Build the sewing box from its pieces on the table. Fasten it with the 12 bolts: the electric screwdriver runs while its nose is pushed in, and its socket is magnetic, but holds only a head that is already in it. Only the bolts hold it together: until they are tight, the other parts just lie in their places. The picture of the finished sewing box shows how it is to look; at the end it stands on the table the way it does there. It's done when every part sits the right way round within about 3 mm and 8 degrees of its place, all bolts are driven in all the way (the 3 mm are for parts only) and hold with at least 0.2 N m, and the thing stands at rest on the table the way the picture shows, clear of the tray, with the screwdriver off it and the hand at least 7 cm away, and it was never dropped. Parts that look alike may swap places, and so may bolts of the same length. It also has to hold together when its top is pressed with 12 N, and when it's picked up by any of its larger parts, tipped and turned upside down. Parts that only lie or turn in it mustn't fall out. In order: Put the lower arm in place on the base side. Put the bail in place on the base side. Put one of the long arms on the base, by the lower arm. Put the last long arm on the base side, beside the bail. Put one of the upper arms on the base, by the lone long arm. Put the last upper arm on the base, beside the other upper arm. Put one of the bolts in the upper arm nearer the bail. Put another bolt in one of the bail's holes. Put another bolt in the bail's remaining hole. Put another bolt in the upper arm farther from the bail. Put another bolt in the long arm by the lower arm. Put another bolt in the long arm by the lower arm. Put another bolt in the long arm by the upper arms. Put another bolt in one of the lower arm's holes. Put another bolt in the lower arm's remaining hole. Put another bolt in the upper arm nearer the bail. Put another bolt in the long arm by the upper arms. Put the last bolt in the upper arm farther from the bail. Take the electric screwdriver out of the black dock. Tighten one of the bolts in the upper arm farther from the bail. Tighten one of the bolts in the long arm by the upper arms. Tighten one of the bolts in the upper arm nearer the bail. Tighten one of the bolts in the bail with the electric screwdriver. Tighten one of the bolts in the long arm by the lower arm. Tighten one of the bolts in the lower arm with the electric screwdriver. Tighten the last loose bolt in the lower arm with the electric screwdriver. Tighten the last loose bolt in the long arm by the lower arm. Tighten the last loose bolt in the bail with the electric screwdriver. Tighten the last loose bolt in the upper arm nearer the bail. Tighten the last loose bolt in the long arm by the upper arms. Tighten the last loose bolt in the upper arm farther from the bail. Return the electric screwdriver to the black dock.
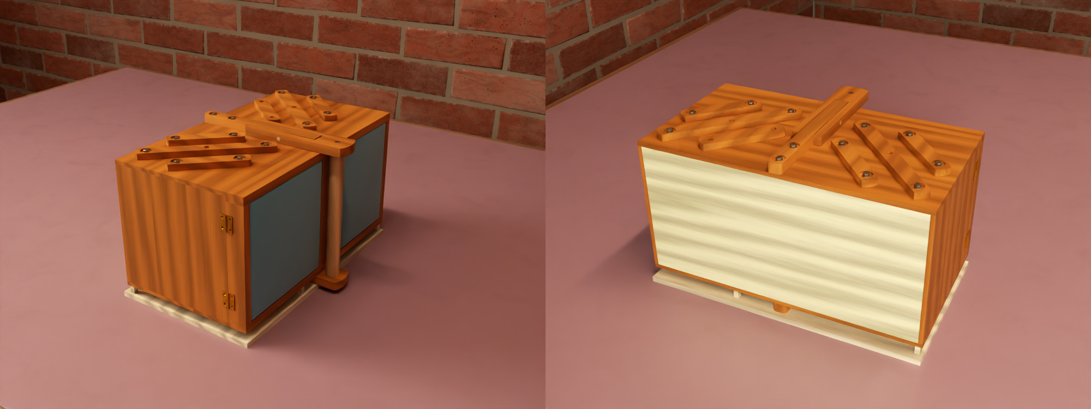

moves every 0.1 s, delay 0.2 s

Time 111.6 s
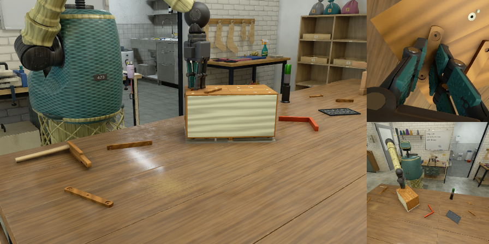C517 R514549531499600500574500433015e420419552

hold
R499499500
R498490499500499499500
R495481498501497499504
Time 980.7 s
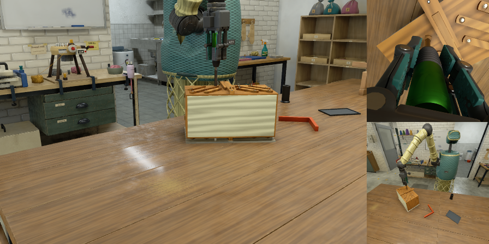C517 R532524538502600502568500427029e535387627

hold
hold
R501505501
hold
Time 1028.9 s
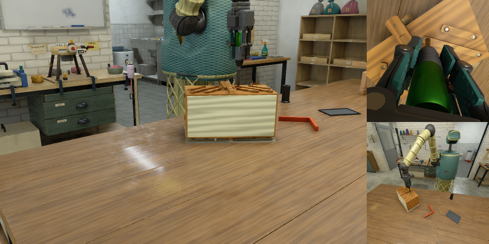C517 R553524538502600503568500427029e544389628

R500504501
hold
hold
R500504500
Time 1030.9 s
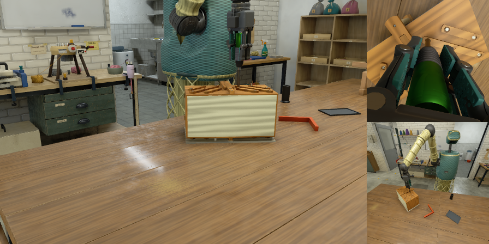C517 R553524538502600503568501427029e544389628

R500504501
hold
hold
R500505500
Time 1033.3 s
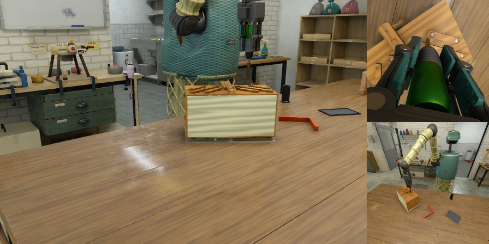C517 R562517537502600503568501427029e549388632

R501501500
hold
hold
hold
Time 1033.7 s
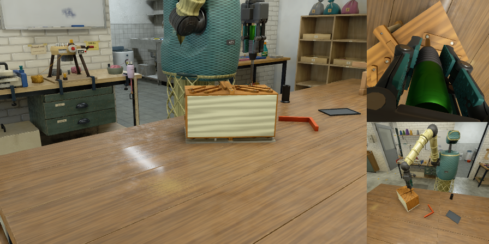C517 R564518537502600503568501427029e550389632

R500499501
hold
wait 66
R500502506
R500506512
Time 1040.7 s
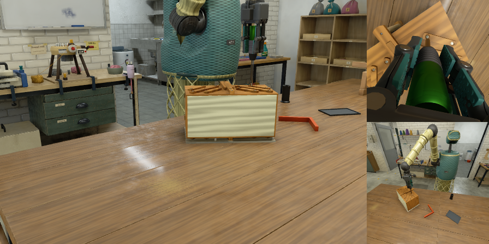C517 R564518537502600503568501427029e550389632

R500508512
R499508507
R499506501
hold
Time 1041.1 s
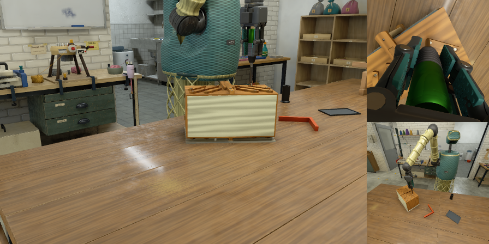C517 R564521541502600503568501427029e550389633

R500499498
hold
R501499499
R500500498
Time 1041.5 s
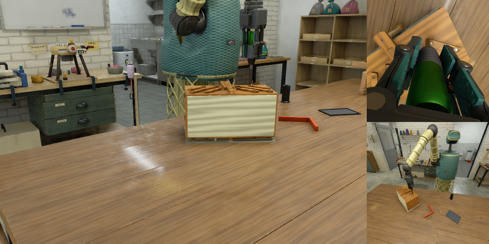C517 R564522540502600503568501427029e550389632

R500499499
R500497500
R500495501
R500492501
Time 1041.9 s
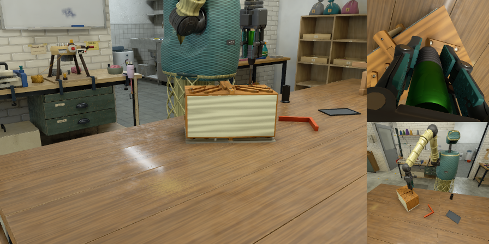C517 R564522540502600504568501427029e550390631

R500493497
R500494492
R500496492
R500498496
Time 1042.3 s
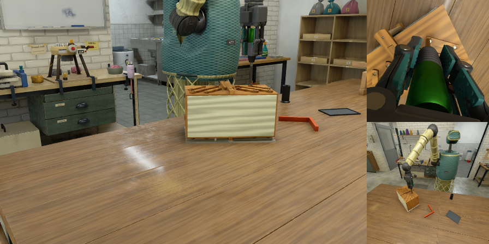C517 R564520539502600503568501427029e550389632

hold
hold
hold
hold
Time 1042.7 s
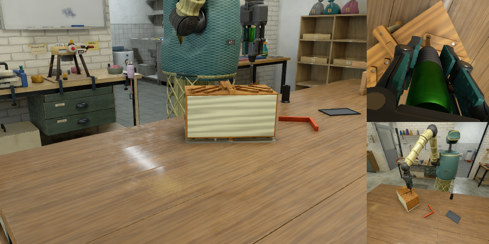C517 R564520537502600503568501427029e549390631

hold
hold
hold
hold
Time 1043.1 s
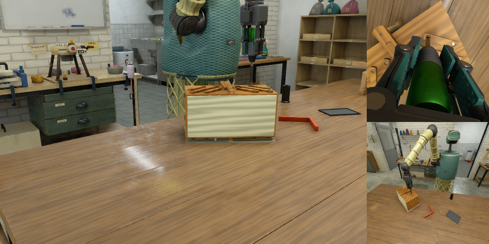C517 R564520537502600503568501427029e550390631

hold
hold
hold
hold
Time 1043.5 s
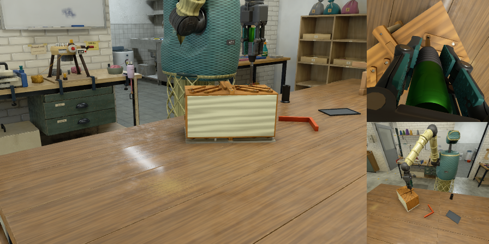C517 R564520537502600503568501427029e550390631

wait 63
R501499501
R502501502
R503504503
R502506503
R501506502
R500505501
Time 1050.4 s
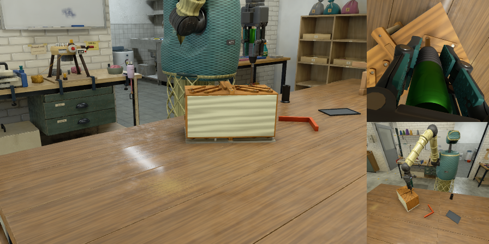C517 R565521538502600503568501427029e550390631

R500505501
hold
hold
R500503501
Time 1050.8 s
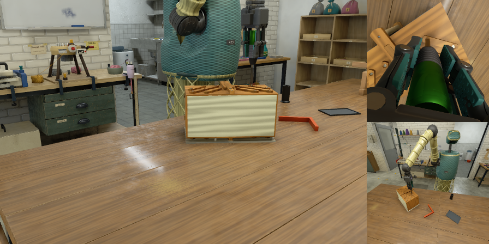C517 R565522538502600503568501427029e551390631

R500503501
R500504501
hold
hold
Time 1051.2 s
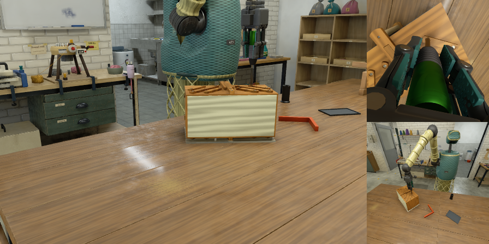C517 R565522538502600503568501427029e551390630

R500503500
R500504500
hold
hold
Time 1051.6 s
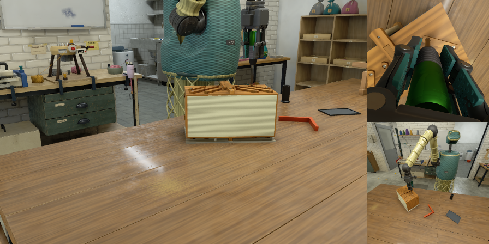C517 R565523538502600503568501427029e551391630

R501504501
hold
hold
R500504500
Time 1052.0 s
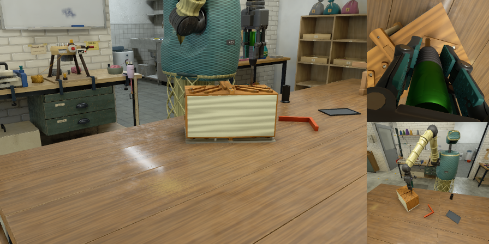C517 R565523538502600503568501427029e551391630

hold
hold
R500504501
hold
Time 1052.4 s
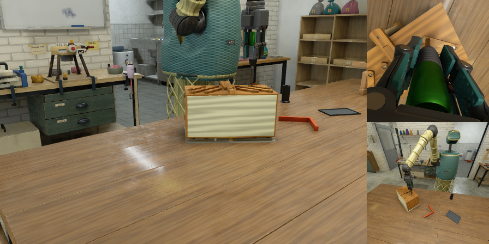C517 R565523538502600503568501427029e551391630

hold
hold
R500505500
hold
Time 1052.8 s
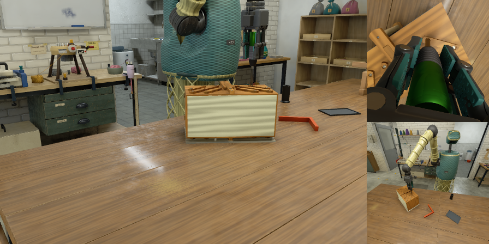C517 R565523538502600503568501427029e551391630

hold
hold
hold
hold
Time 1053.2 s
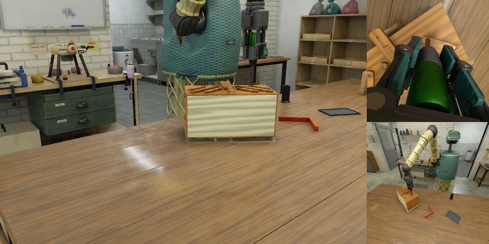C517 R565523538502600503568501427029e551391630

hold
hold
hold
R501504501
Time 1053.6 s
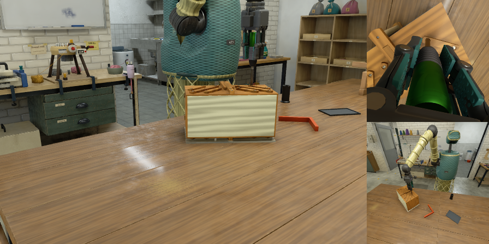C517 R565524538502600503568501427029e551391630

hold
R500505501
hold
R500504500
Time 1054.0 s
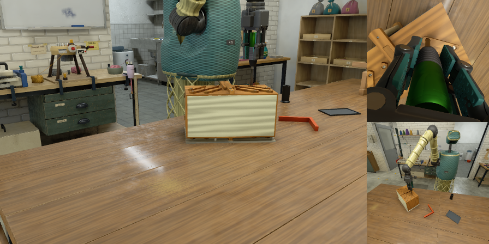C517 R565524538501600503568501427029e551391630

hold
hold
hold
R500504501
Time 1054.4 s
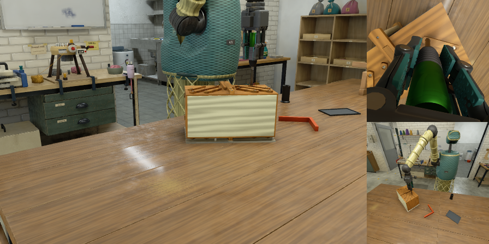C517 R565524538502600503568501427029e551391630

hold
hold
hold
R501505501
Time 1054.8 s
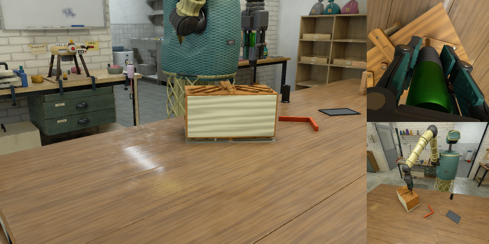C517 R565524538502600503568501427029e551391630

hold
R500504501
hold
R500504500
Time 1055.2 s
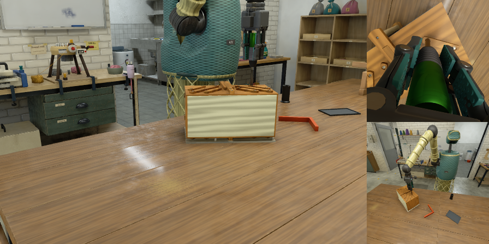C517 R565524538501600503568501427029e551391630

hold
hold
hold
R500505501
